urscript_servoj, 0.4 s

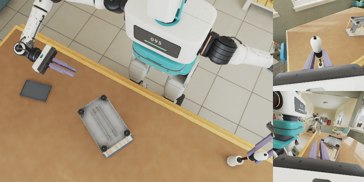R joints 56 80 -78 81 -9 92 -112, 369 -300 216, -9 99 -9, 100 9 0, 12. L joints 128 131 -98 109 -73 78 -40, 331 546 251, 74 -28 -61, -36 -93 -1, 29. Torso joints 329. Base. Camera 624 176 1220, -30 -16 -94, -49 87 0
servoj([0.9749, 1.3895, -1.3607, 1.4124, -0.1566, 1.5995, -1.9619]) # right
rq_move(232) # right
servoj([2.2349, 2.2837, -1.7079, 1.9007, -1.2671, 1.3638, -0.7046]) # left
rq_move(197) # left
set_torso([0.329])
set_base([0.000, 0.000, 0.0000])

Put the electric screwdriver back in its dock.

servoj([0.9743, 1.3895, -1.3609, 1.4121, -0.1564, 1.6002, -1.9627]) # right
servoj([2.2269, 2.3180, -1.7452, 1.8973, -1.2805, 1.3266, -0.7412]) # left
rq_move(217) # left
